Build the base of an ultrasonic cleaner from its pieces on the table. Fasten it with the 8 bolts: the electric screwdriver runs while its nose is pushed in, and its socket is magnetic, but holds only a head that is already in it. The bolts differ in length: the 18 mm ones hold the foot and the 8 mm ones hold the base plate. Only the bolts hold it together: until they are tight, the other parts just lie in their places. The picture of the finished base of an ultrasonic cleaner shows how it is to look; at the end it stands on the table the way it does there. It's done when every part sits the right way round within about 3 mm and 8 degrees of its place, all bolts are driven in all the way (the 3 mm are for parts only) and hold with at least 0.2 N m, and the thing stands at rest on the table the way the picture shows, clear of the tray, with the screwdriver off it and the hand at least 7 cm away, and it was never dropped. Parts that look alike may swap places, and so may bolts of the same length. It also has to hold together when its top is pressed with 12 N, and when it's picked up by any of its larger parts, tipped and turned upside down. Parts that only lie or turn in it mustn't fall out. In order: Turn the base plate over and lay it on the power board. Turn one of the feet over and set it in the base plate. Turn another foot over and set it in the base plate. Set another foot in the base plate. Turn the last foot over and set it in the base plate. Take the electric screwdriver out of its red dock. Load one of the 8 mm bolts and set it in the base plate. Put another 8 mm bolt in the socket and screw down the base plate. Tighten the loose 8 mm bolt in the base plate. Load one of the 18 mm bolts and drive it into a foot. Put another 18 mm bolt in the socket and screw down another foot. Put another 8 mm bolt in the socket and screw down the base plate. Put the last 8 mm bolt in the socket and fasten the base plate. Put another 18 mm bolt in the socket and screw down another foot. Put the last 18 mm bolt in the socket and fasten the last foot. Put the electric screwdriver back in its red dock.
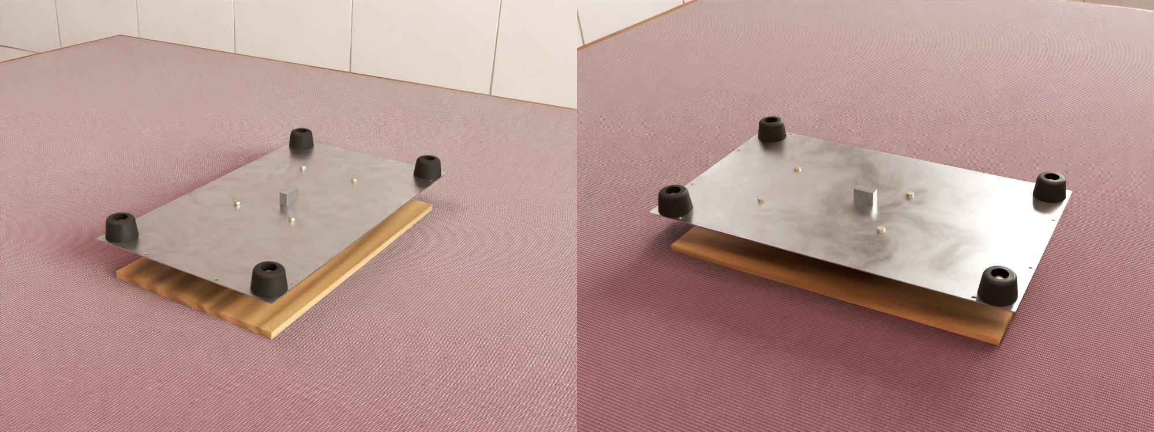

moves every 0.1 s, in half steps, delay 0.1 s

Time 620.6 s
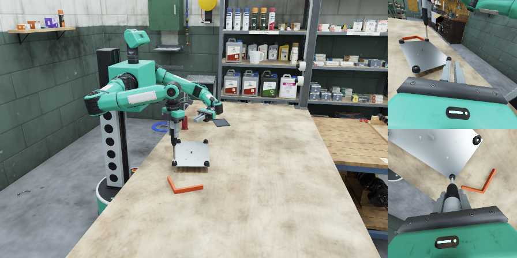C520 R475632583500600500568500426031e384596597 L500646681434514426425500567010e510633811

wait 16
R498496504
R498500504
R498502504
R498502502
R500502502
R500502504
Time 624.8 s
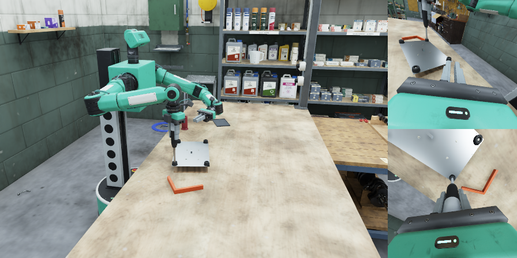C520 R475635583500600499568500426031e384596597 L500646681434514426425500567010e510633811

hold
hold
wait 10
R498502502
R498506502
hold
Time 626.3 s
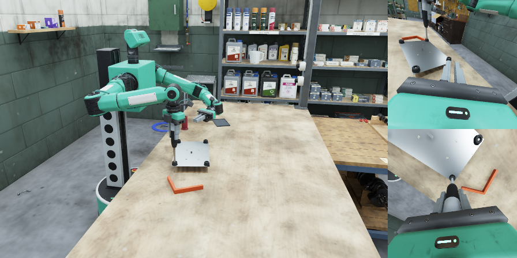C520 R475635583500600499568500426031e384596597 L500646681434514426425500567010e510633811

R500504502
R500506502
hold
hold
R498506502
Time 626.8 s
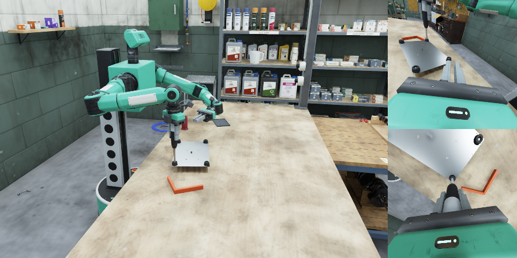C520 R475635583500600499568500426031e384596597 L500646681434514426425500567010e510633811

hold
hold
hold
hold
hold
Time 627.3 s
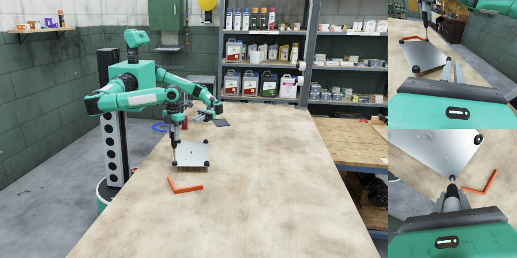C520 R475636583500600499568500426031e384596597 L500646681434514426425500567010e510633811

R500506504
hold
hold
hold
R498506502
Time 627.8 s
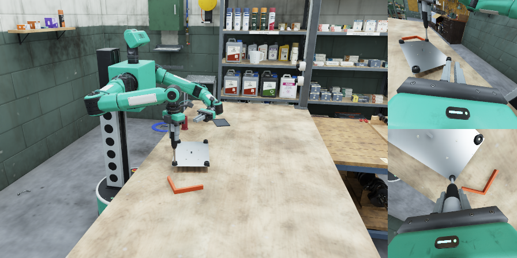C520 R475636583500600499568499426031e384596597 L500646681434514426425500567010e510633811

hold
hold
hold
hold
hold
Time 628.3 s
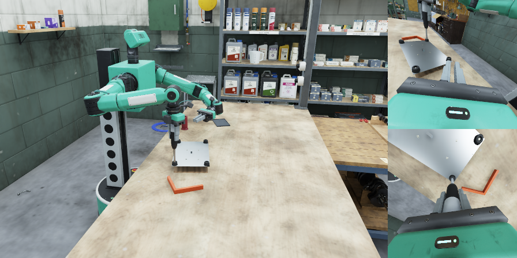C520 R475636583500600499568499426031e384596597 L500646681434514426425500567010e510633811

hold
R500506502
hold
hold
hold
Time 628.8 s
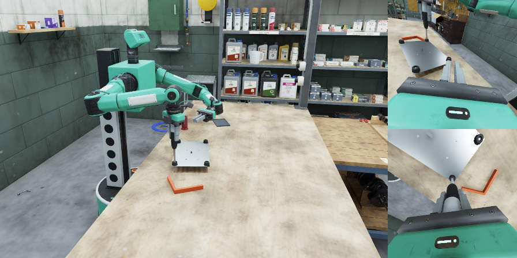C520 R475636583500600499568500426031e384596597 L500646681434514426425500567010e510633811

hold
R498506502
hold
hold
hold
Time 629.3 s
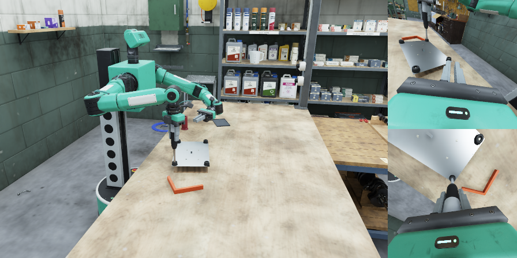C520 R475636583500600499568500426031e384596597 L500646681434514426425500567010e510633811

hold
hold
hold
R500506502
hold
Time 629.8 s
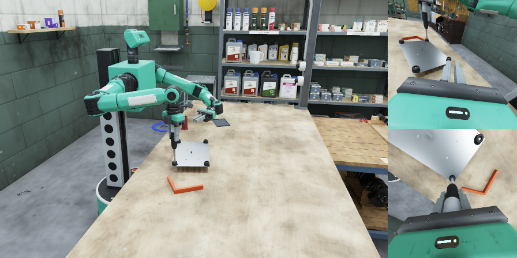C520 R475637583500600499568500426031e384596597 L500646681434514426425500567010e510633811

hold
hold
R498506502
hold
hold
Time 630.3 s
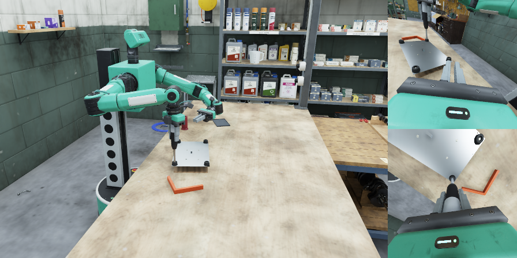C520 R475637583500600499568500426031e384596597 L500646681434514426425500567010e510633811

hold
hold
hold
R500506502
hold
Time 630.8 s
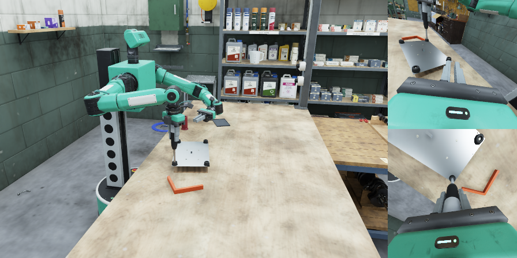C520 R475637583500600500568500426031e384596597 L500646681434514426425500567010e510633811

hold
R498506502
hold
hold
hold
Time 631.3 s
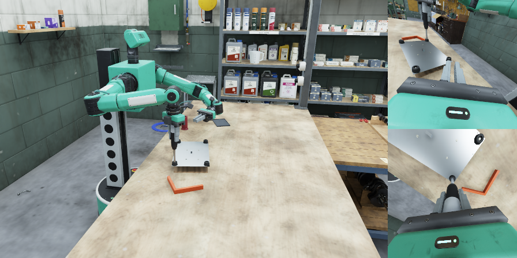C520 R475637583500600500568500426031e384596597 L500646681434514426425500567010e510633811

hold
hold
hold
Re514552499
Le500500498
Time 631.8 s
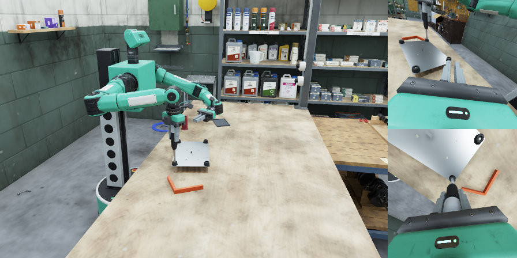C520 R475637583500600500568500426031e384596597 L500646681434514426425500567010e510633811

R498506502e508534501 L500498502
R498508502
hold
R500504502
hold
